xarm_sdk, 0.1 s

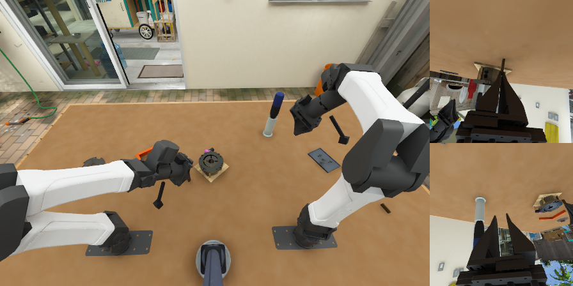R 371 -324 941, 31 39 -87, -78 63 0, 20. L 274 96 798, 50 -51 -70, 71 70 0, 3. Camera -82 -2 1403, 66 -2 -75, -3 -100 0
right.set_servo_cartesian([370.8, -324.4, 940.7, 179.8, 29.8, -128.9])
right.set_gripper_position(227)
left.set_servo_cartesian([273.8, 95.8, 797.6, -179.6, 45.7, 135.0])
left.set_gripper_position(37)

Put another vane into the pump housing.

right.set_servo_cartesian([370.5, -324.4, 940.5, 179.7, 29.9, -129.0])
left.set_servo_cartesian([274.1, 95.0, 805.3, -179.8, 45.9, 134.6])
left.set_gripper_position(0)
